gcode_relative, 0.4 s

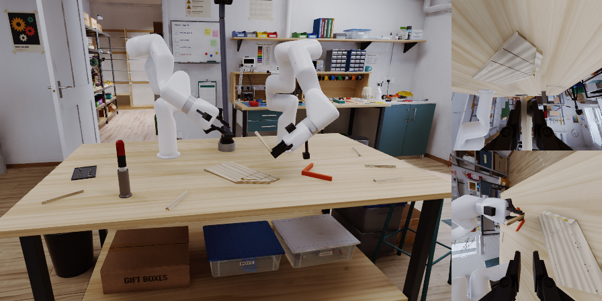R 425 -93 990, 14 82 -55, 8 -57 -82, 18. L 485 124 893, -14 -76 -64, 98 -19 1, 16. Camera 1562 -283 1245, -94 17 -30, 17 98 0

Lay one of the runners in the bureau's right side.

T1 G91 G1 X9.7 Y36.2 Z-24.0 A3.6 B6.6 C-4.3 S18.4
T2 G91 G1 X-30.2 Y-28.2 Z12.9 A-0.5 B24.3 C16.1 S13.5
